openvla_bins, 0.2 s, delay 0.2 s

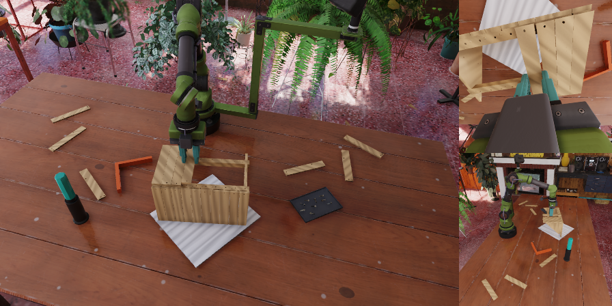R -115 13 972, -1 71 70, -100 -5 3, 26. Camera 887, 2 -72 -70

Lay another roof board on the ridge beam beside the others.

127 130 130 128 128 128 54
